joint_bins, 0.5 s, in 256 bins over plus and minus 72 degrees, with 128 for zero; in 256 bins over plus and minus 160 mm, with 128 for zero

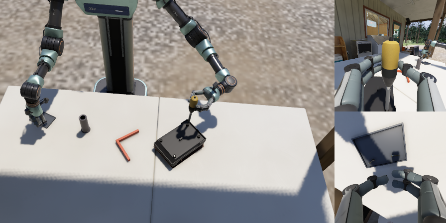R joints 35 5 63 -3 -93 -59, 617 -314 806, 8 -14 -99, 56 82 -7, 5, tips 0 -12 129, 12 11 131, -12 10 130. L joints 20 47 48 139 -81 -10, 579 466 1006, 64 -77 6, -77 -64 1, 30, tips 0 23 144, 12 -24 146, -12 -24 146. Torso joints 718. Base. Camera 1479 285 2164, -59 4 -81, -3 100 7

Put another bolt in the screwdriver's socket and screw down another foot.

128 128 128 128 128 128 10 128 128 128 128 128 128 128 128 128 129 127 126 127 127 127 31 128 128 128 128 128 128 128 128 128 128 128 128 128
